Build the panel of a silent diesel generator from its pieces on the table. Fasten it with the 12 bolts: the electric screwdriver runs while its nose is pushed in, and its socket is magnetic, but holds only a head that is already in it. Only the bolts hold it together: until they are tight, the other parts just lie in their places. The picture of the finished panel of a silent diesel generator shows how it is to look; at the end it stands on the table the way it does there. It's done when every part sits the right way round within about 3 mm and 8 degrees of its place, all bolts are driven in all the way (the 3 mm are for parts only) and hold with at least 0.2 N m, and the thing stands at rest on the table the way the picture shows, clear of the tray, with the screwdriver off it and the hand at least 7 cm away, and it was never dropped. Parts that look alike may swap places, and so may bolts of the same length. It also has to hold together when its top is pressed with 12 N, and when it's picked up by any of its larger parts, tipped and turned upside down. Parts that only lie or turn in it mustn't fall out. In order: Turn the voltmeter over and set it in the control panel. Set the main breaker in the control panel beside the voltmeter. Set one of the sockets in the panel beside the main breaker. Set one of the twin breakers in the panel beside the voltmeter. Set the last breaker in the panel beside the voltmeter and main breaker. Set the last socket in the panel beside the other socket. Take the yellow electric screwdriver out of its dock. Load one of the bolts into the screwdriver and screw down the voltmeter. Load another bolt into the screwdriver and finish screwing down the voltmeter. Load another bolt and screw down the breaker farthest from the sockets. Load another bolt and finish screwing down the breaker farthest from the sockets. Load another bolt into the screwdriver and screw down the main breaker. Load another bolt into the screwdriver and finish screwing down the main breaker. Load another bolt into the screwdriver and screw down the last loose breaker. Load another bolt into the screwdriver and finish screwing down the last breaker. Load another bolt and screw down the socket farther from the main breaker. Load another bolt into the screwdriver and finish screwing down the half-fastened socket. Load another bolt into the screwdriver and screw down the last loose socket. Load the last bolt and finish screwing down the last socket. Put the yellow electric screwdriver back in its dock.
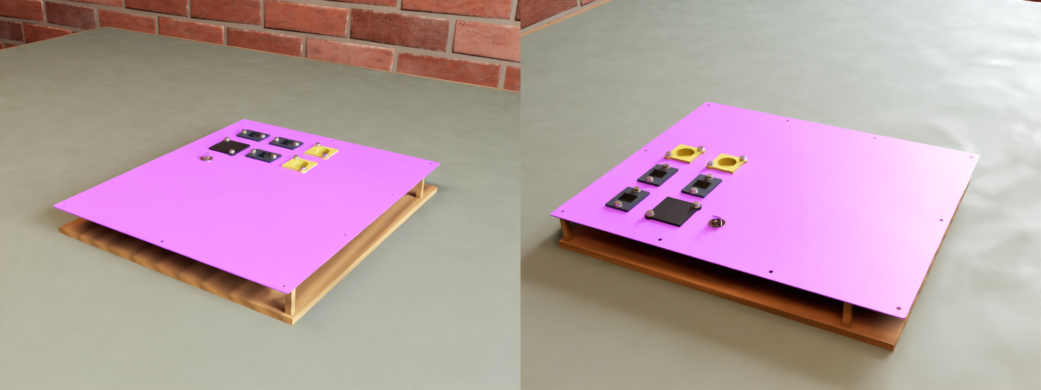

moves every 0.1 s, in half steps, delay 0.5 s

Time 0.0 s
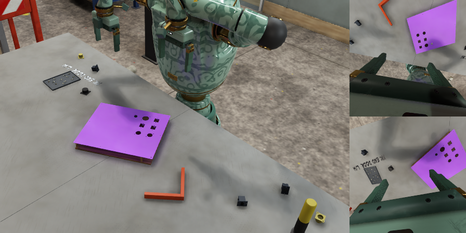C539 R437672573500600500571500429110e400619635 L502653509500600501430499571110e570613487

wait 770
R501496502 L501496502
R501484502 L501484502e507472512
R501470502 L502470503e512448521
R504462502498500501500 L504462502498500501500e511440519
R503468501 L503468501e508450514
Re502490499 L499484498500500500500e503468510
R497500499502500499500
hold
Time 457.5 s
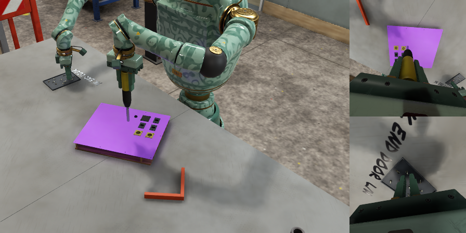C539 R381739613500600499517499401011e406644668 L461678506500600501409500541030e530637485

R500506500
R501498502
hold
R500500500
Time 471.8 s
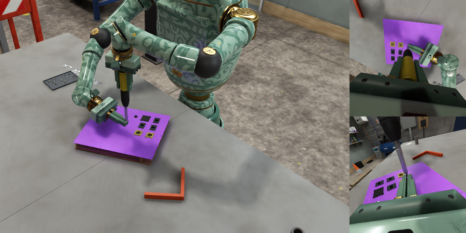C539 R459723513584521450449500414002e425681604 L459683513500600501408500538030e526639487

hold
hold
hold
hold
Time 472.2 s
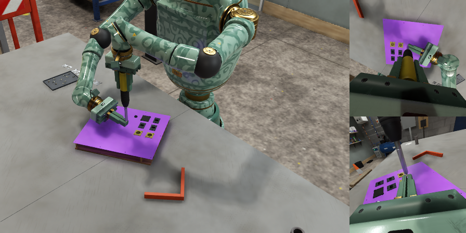C539 R460723513584521450449500414002e425681604 L459683513500600501408500538030e526639487

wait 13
L503498501
hold
L504500502
hold
L499500503
L498500501502500499500
L500498500
hold
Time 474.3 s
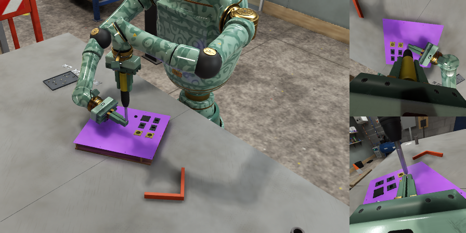C539 R460723513584521450449500414002e425681604 L459683513500600501407499538030e526639486

hold
L501500502500508500500
L501500502500522500500
L503498501500534500500
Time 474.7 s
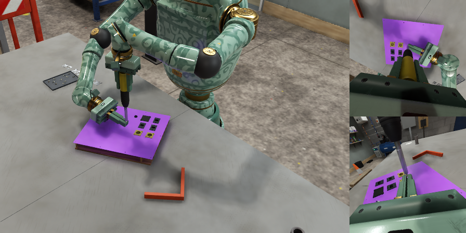C539 R459724513584521451449500414002e425681604 L459683513500600502407500538030e526639487

L503498501500538500500
L501498502500538500500
L501500502499538498500
L501498502500538500500
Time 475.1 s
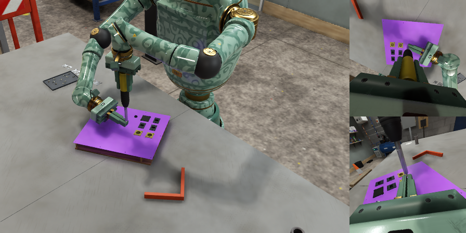C539 R460724513584521450449500414002e425681604 L459683513500600502409499542030e526640487

L503498501500538500500
L503498501500538500500
L501498502499538498500
L501498502499538498500
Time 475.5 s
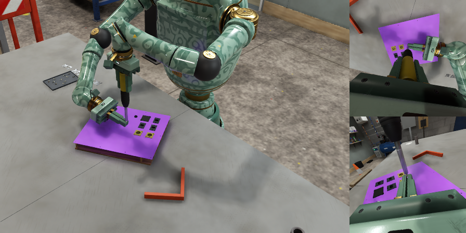C539 R460723513584521451449500414002e425681604 L459683513500600501425499566030e526642487

L501498502500538500500
L503500501500538500500
L503500501499538498500
L501500502499538498500
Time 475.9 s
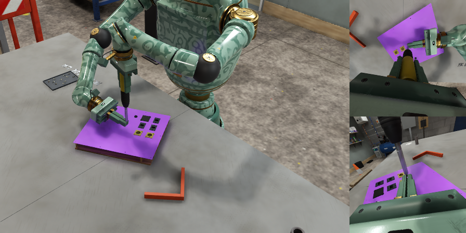C539 R460723513584521450449500414002e425681604 L459683513500600501447499585030e526644487

L501500502499538498500
L500500500499530498500
R500496500 L502498499500516500500
hold
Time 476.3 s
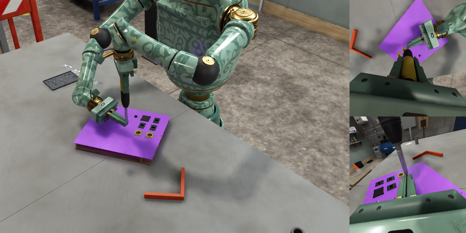C539 R460723513584521450449500414001e425681604 L460684513501600501474499597030e525647488

hold
L501500502
L501500502499500498500e513384487
hold
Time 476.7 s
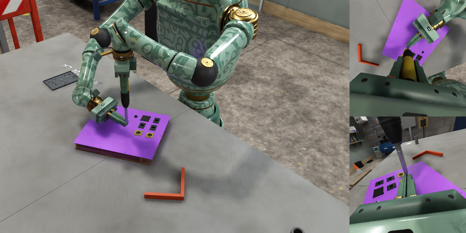C539 R460724513584521450449500414001e425681604 L460684513502600501498499600030e525648488

hold
hold
hold
hold
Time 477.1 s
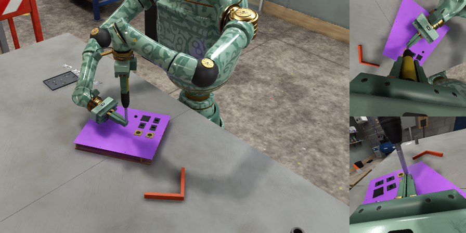C539 R460724513584521451450500414001e425681604 L460684513501600501499499600030e525649488

hold
hold
hold
hold
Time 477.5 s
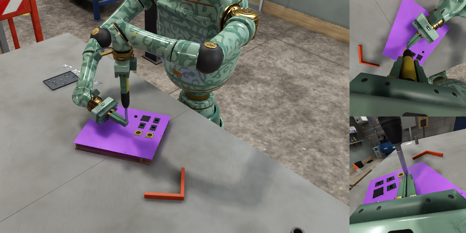C539 R460723512584521451449500414001e426681604 L460684513501600501499499600030e527634486

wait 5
L500498500
L498498501
L498498501
L498498501
L502498499
L503498498
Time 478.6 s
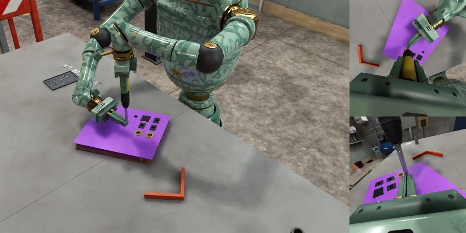C539 R460723512584521451449500414001e425681604 L460684513501600501499499600030e527635486

L504498500
hold
L501498502
L501498502499494498500
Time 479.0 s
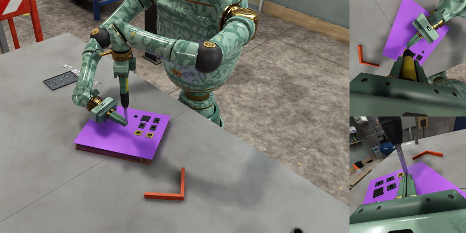C539 R459723512584521450449500414001e425681604 L459684513502600501499499600030e526634487

L501498502499480498500
L501498502498468501500
L501498502498462501500
L500498500500462500500
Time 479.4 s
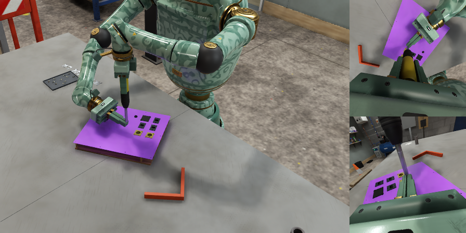C539 R460723512584521450449500414001e425681604 L460684513501600501499499600030e527635486

L500498500500462500500
L501498502500462500500
L501498502500462500500
L501498502500462500500
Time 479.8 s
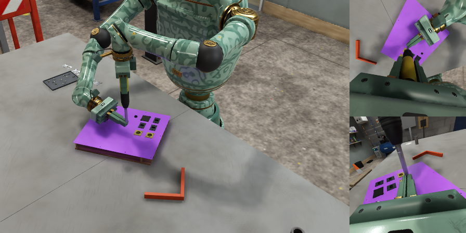C539 R459723512584521450449500414002e425681604 L459684513501600501485499599030e527633486

L501498502500462500500
L501498502500462500500
L501498502500462500500
L501498502500462500500
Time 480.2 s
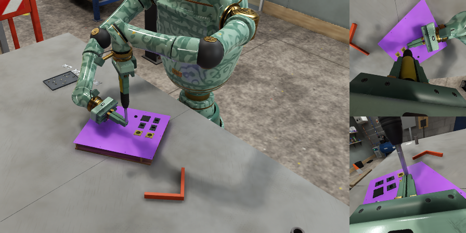C539 R459723513584521451449500414001e425681604 L459684513501600502458499591030e527630487

L501498502500462500500
L501500502500462500500
L501498502500462500500
L501498502500466500500
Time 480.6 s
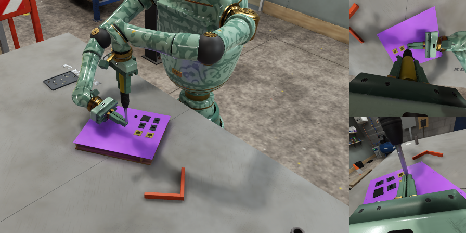C539 R459723513584521451449500414002e425681604 L459684513501600502433499574030e527627487

L501498502500482500500
hold
hold
hold
